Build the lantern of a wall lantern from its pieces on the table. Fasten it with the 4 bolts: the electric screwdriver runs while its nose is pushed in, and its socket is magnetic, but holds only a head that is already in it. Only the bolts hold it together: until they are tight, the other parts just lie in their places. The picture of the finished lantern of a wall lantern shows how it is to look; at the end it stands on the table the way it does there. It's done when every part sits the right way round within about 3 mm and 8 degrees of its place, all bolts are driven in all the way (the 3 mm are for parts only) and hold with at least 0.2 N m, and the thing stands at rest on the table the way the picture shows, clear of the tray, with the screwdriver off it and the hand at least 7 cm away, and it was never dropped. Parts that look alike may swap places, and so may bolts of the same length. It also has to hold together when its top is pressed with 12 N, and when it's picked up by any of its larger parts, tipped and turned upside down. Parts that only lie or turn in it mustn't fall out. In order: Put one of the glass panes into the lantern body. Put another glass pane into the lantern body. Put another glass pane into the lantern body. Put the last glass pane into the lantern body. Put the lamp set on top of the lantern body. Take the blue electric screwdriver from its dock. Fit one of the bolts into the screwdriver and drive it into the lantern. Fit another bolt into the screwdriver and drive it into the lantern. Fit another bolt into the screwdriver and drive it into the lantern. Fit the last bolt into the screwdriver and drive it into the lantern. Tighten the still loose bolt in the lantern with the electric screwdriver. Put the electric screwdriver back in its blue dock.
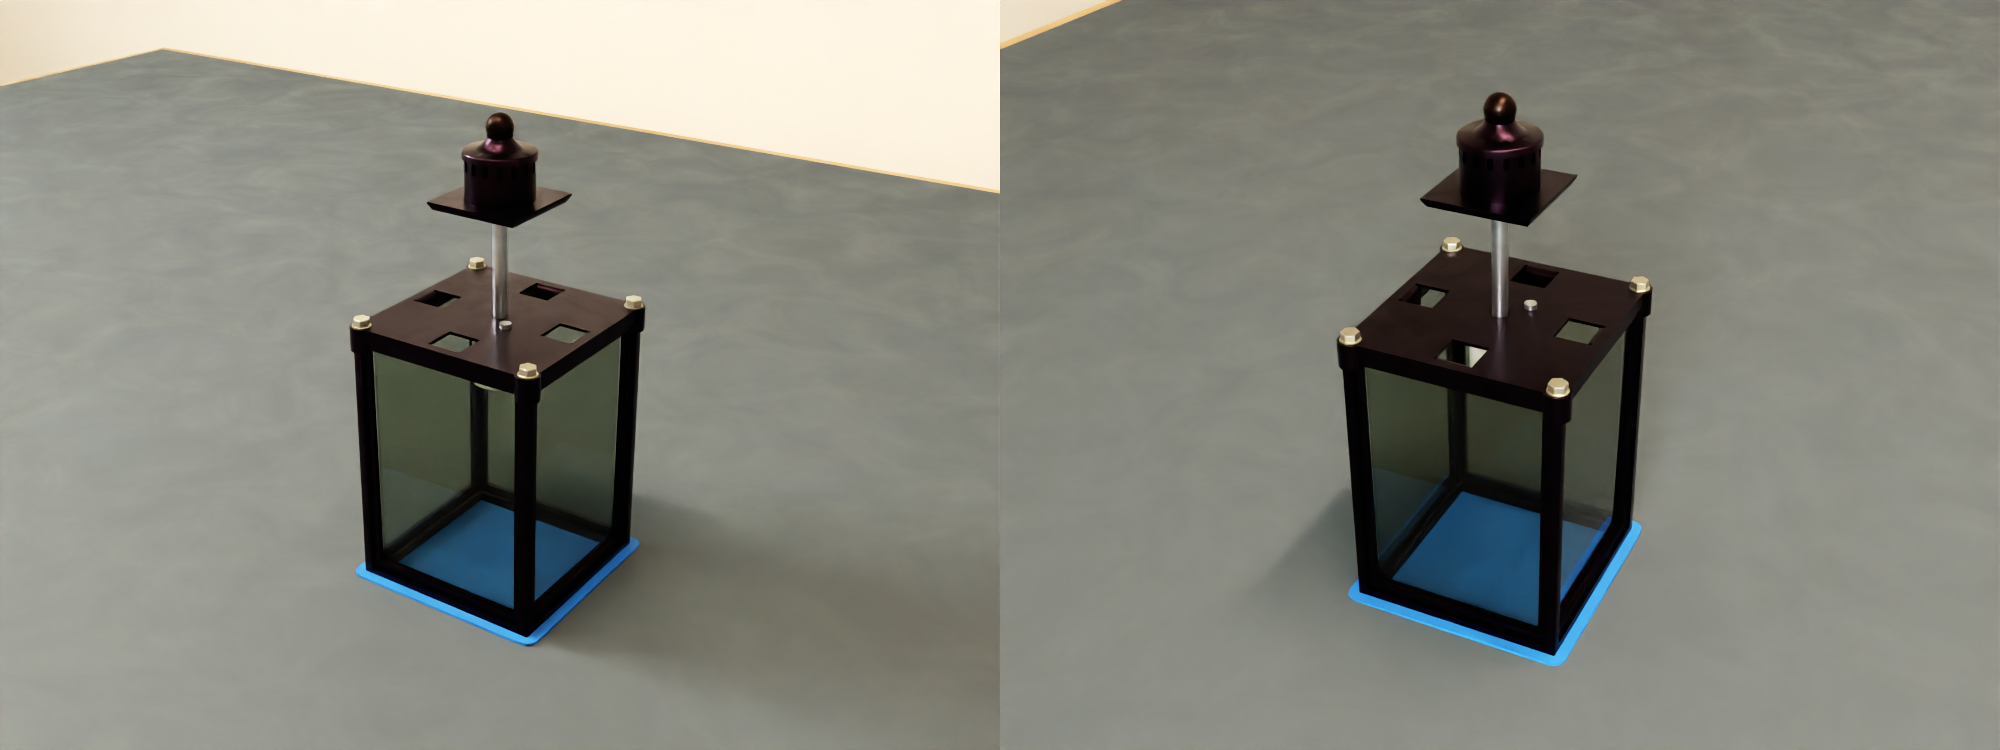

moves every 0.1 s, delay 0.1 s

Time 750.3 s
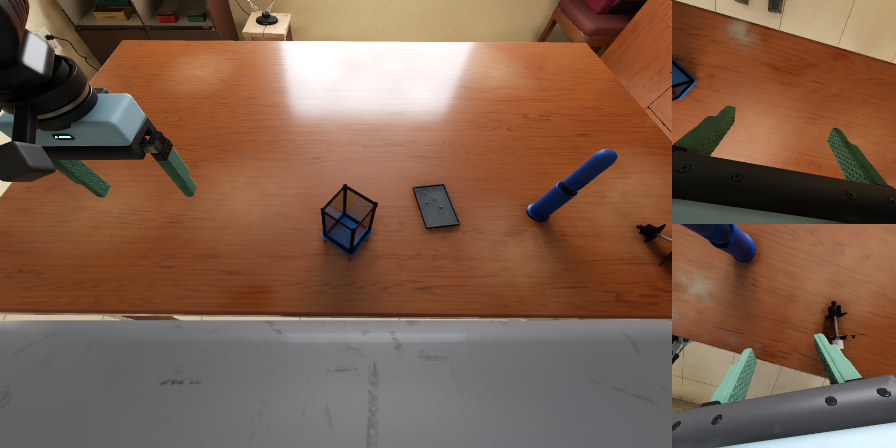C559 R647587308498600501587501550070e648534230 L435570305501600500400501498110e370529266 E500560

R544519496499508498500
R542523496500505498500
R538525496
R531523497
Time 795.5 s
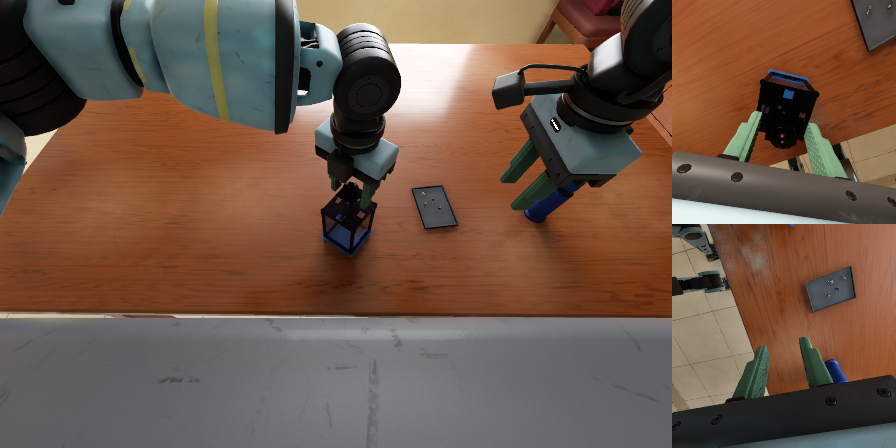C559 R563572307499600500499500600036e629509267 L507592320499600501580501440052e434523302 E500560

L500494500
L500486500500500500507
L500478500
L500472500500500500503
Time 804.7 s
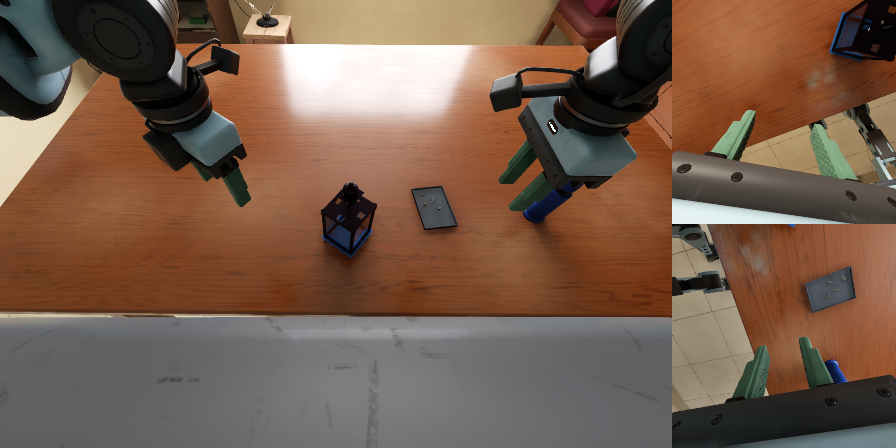C559 R563573307499600500499500600036e629509267 L457575309500600501580501440066e388515283 E500560

L455494492
L464498493
L475498496
L486499498
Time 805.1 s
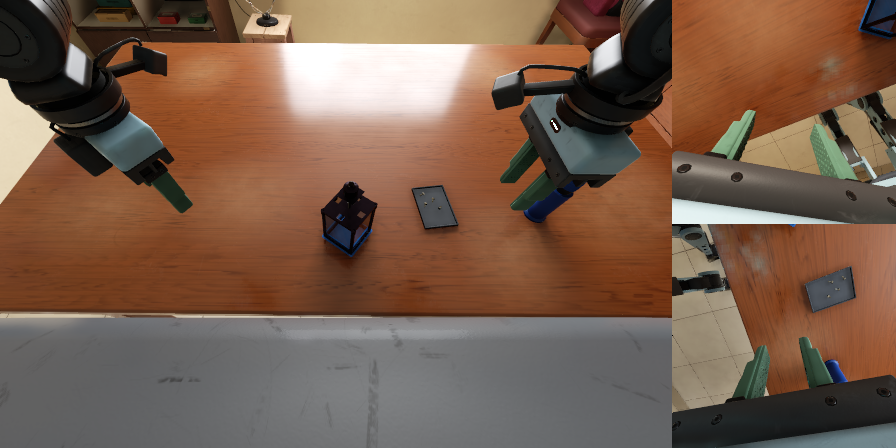C559 R563572307499600500499500600036e629509267 L440573305500600500580500440066e373519269 E500560

L495499499
hold
L500500500
hold
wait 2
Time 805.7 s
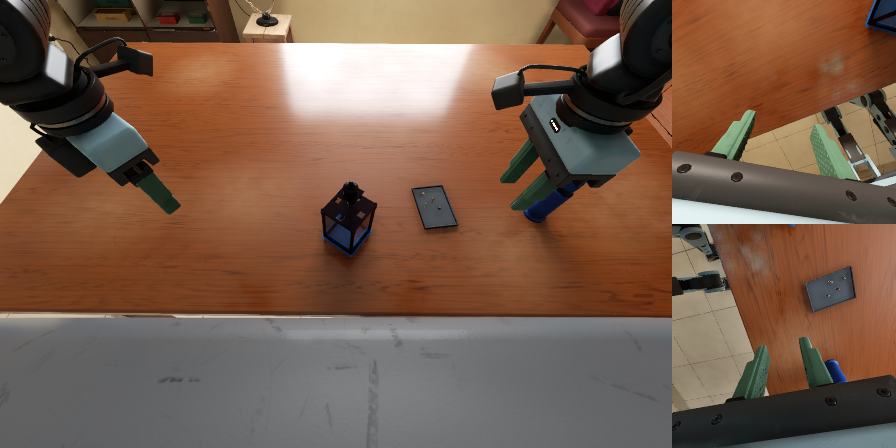C559 R563572307499600500499500600036e629509267 L437573305500600500580500440066e371519266 E500560

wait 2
B500499500
B500496500
B500492500
B500489500
B500485500
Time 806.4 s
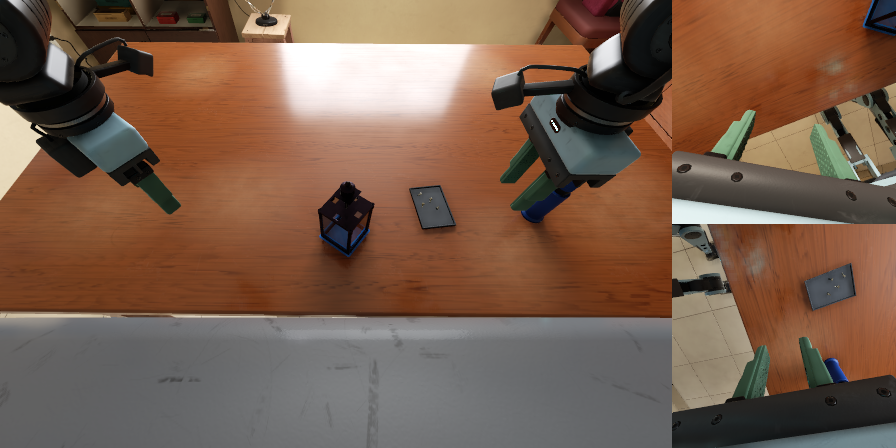C559 R563572307500600500499500600036e629509267 L437573305500600500580500440066e370519266 E500560

B500482500
B500480500
B500477500
B500474500
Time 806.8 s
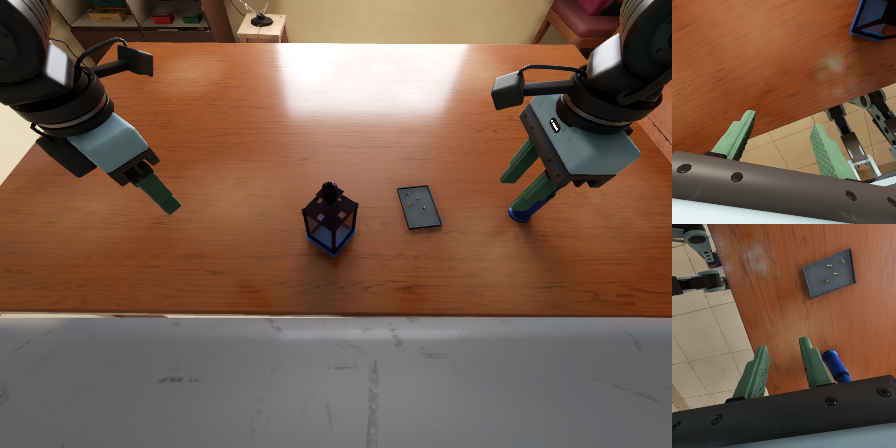C559 R563572307499600500499500600036e629509267 L437573305500600500580500440066e371519266 E500560

B500472500
B500470500
B500468500
B500466500
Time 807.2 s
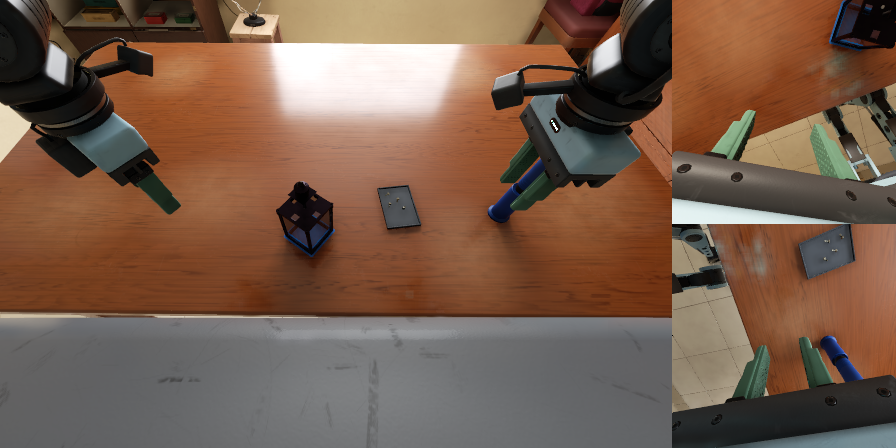C559 R563572307499600500499500600036e627509267 L437573305500600500580500440066e369519266 E500560

B500464499
B500463499
B500462500
B500461500
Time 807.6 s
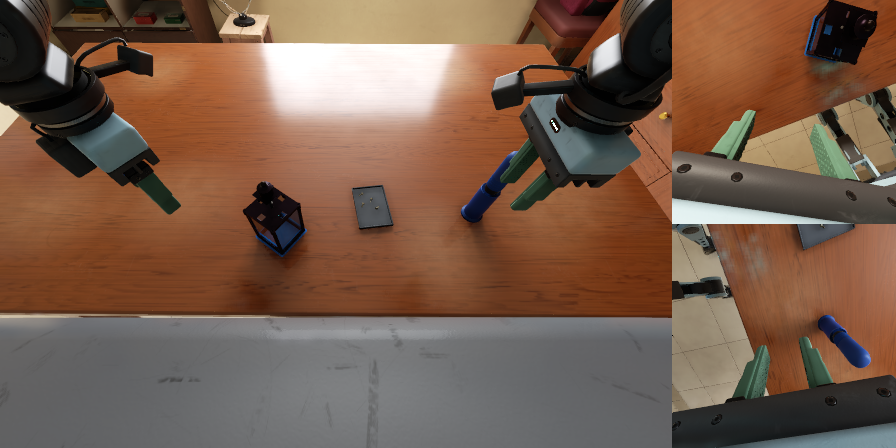C559 R563572307499600500499500600036e627509267 L437573305500600500580500440066e369519266 E500560

B500461500
B500461500
B500461500
B500461500
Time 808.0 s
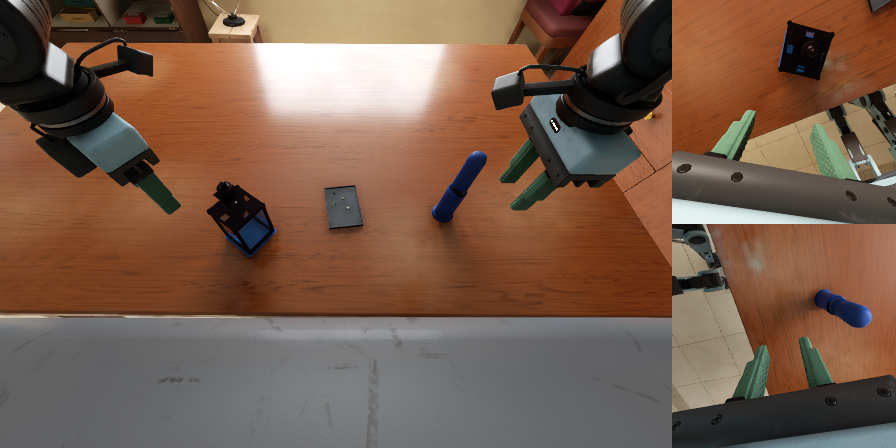C559 R563572307499600500499500600036e629509267 L437573305500600500580500440066e371519266 E500560

B500462500
B500463500
B500464500
B500466500
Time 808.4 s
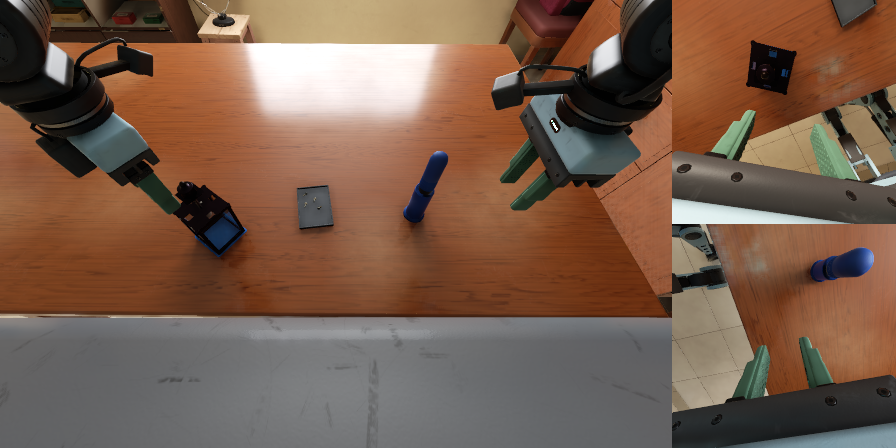C559 R563572307499600500499500600036e627509267 L437573305500600500580500440066e369519266 E500560

B500468500
B500470500
B500472500
B500474499
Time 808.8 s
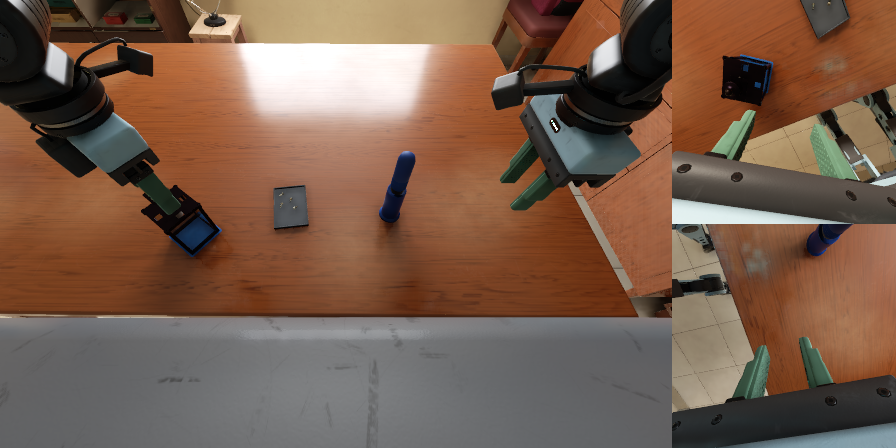C559 R563572307499600500499500600036e629509267 L437573305500600500580500440066e371519266 E500560

B500477499
B500480500
B500483501
B500486500
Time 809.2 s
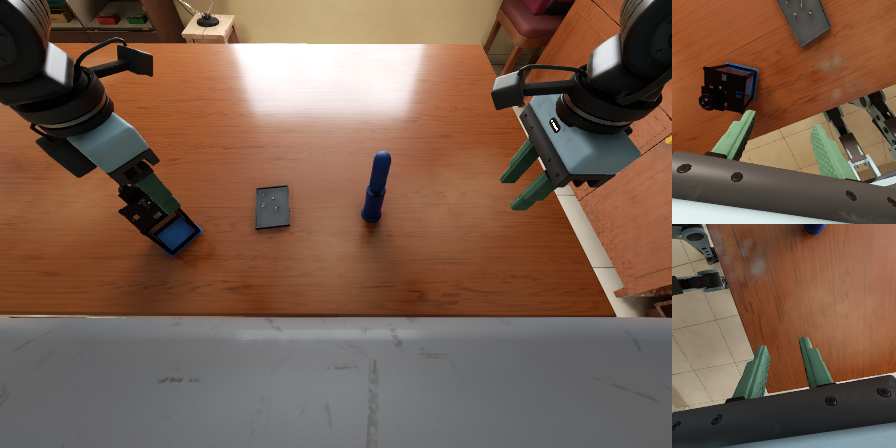C559 R563573307499600500499500600036e629509267 L437573305500600500580500440066e371519266 E500560

B500489500
B500492500
B500495500
hold
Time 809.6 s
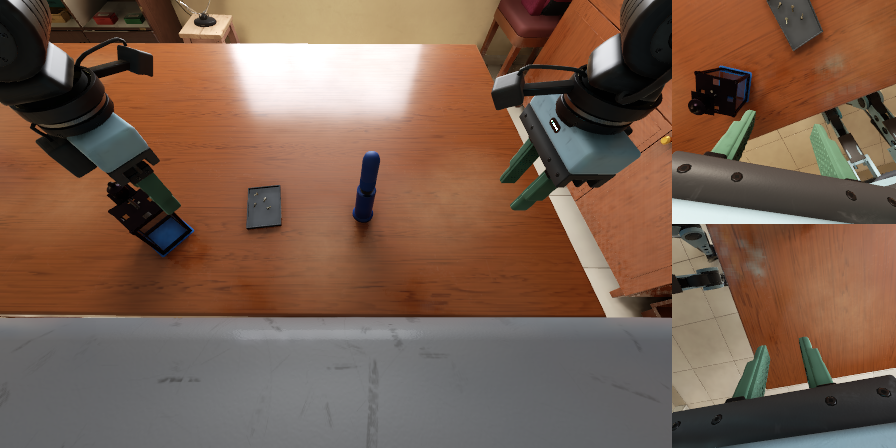C559 R563573307499600500499500600036e629509267 L437573305500600500580500440066e370519266 E500560

hold
hold
hold
hold
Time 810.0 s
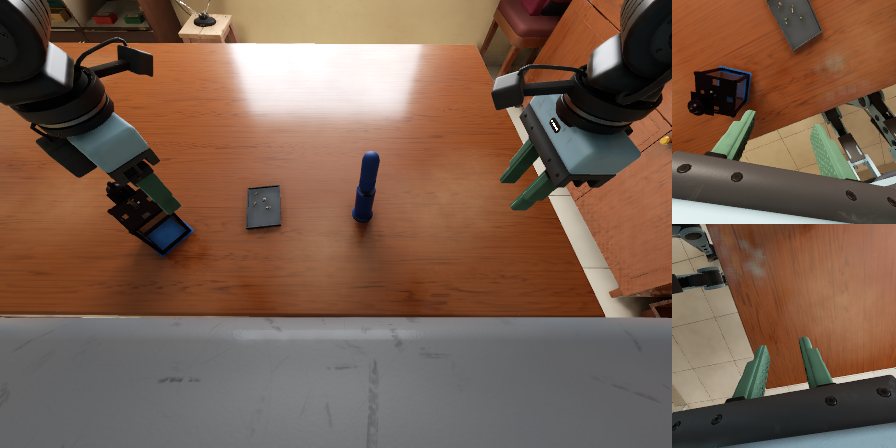C559 R563572307499600500499500600036e629509267 L437573305500600500580500440066e371519266 E500560

hold
hold
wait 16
R503500500 L503500501
R510501500 L509500503
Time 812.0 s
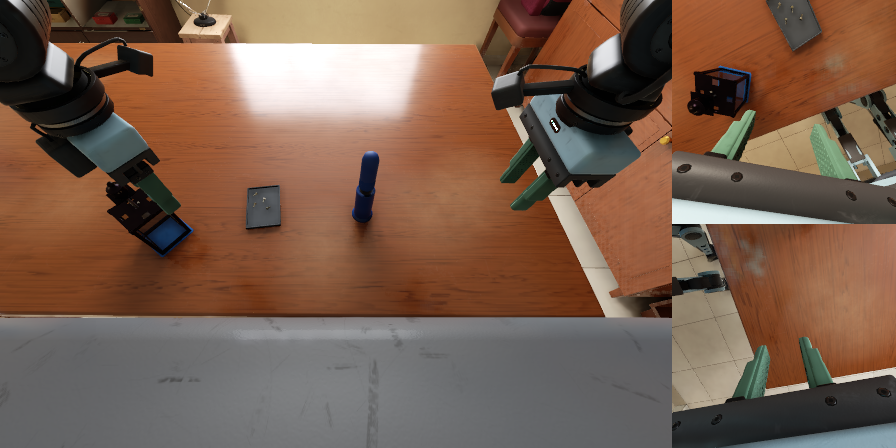C559 R563572307499600500499500600036e629509267 L437573305500600500580500440066e371519266 E500560

R521501500 L519500507
R533502501 L530499510
R541502502e521521475 L536498512
R543502501 L538499513
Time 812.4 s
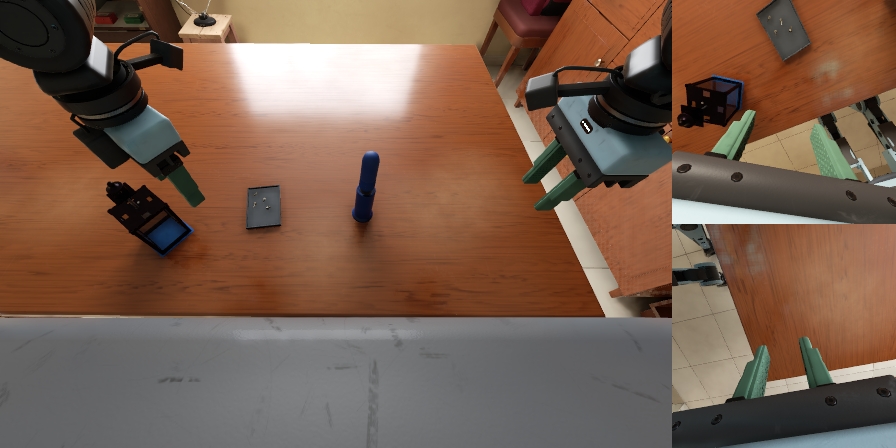C559 R574573307499600500499500600036e634513261 L447573308500600500580500440066e376518273 E500560

R538501501 L536500513500500500505
R528501500 L532501511
R517499501 L532500511501500500497
R508499501 L536501513
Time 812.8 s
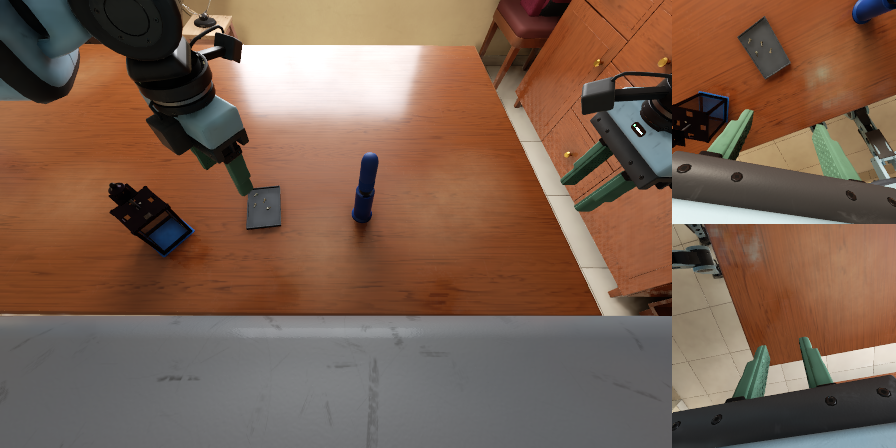C559 R588575308499600500499500600036e641521252 L462574314499600500580501440070e389517284 E500560

L541502515e538496521
L544502515
L545502514
L546503515
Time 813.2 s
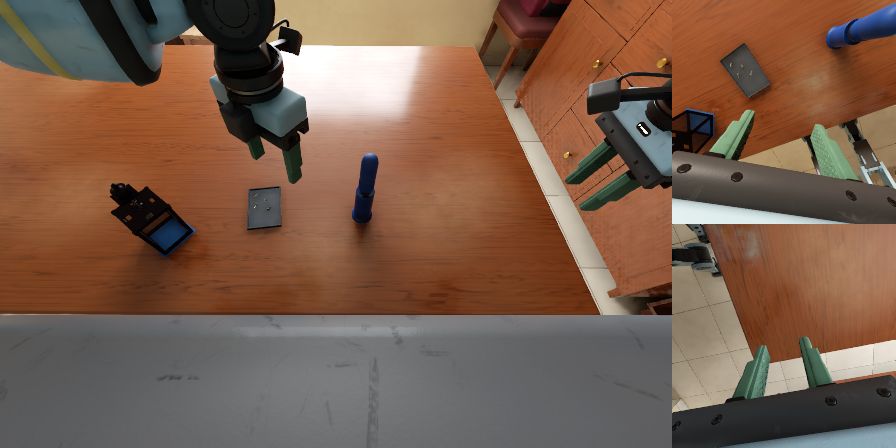C559 R589575308499600500499500600036e641522251 L480575321499600500580501440068e405516294 E500560

L546503515500500499505e546501513
L547504514
L546504514
L542503514501500500497
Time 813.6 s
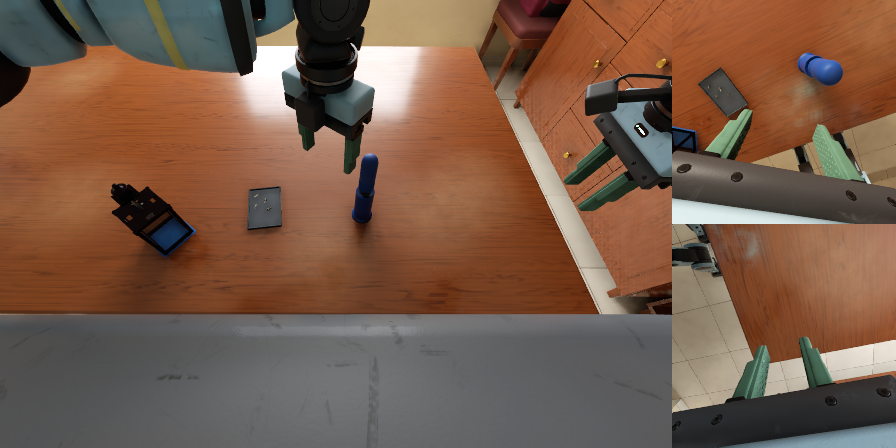C559 R589576309499600500499500600036e641522251 L500577328499600499580500440073e426518300 E500560

L536502512
L526501508
L516500505
L507499503
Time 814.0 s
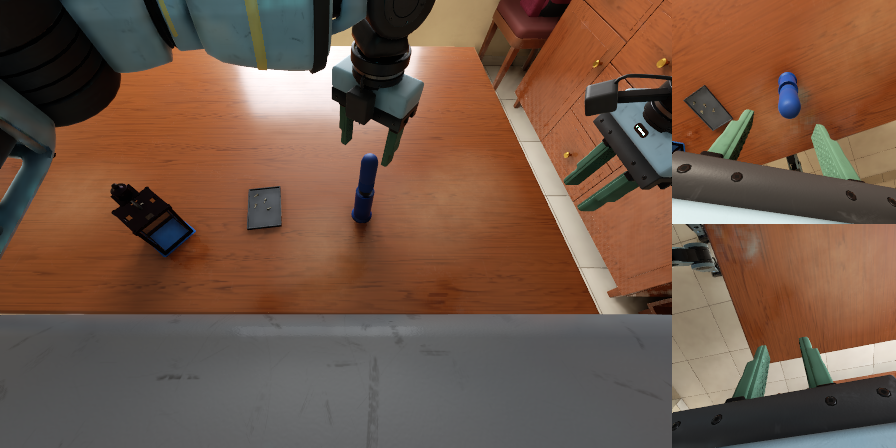C559 R589576309499600500499500600036e641522251 L514578332499600500580501440070e442520302 E500560

hold
hold
hold
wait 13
L500503500500500500491
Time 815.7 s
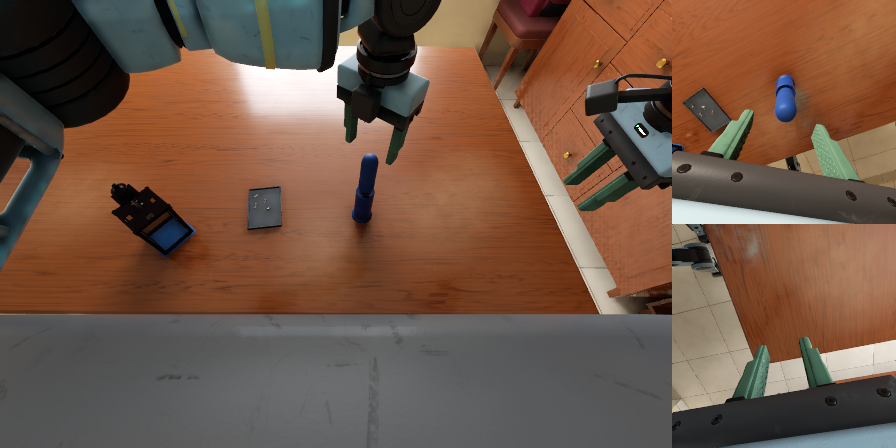C559 R589575309499600500499500600036e641522251 L515577333499600501580501440070e444521302 E500560

L502510501
L503518501500500500486
L503525501
L502528502500500500495
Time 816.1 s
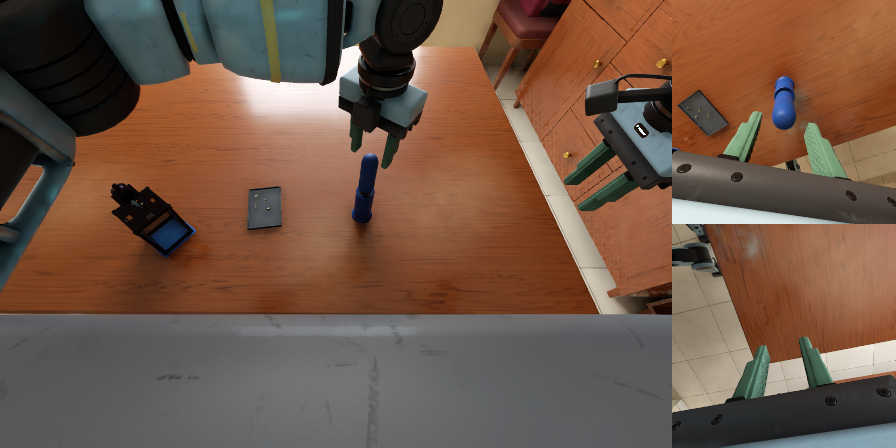C559 R589576309499600500499500600036e641522251 L515583333499600500580501440052e445523302 E500560

L500530501
L499528500
L499523499e500509501
L499516500
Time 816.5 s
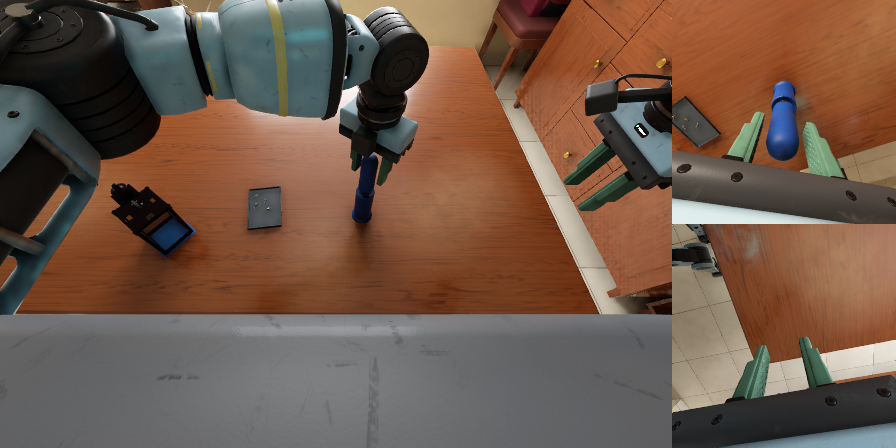C559 R589575309499600500499500600036e641522251 L516595333499600500580501440047e446530303 E500560

L500508500
L500502500500500500503
hold
L500500500500500500486
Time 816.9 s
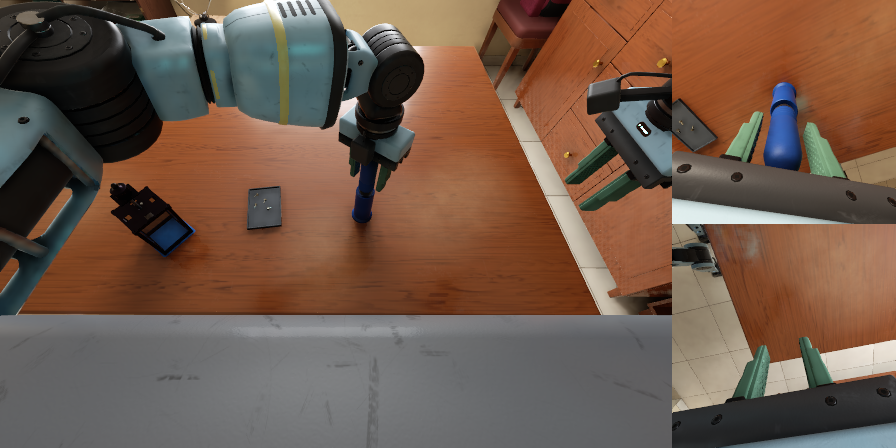C559 R589575308499600500499500600036e641522251 L515598333499600500580501440050e446531303 E500560

hold
hold
hold
L500500500500500500465
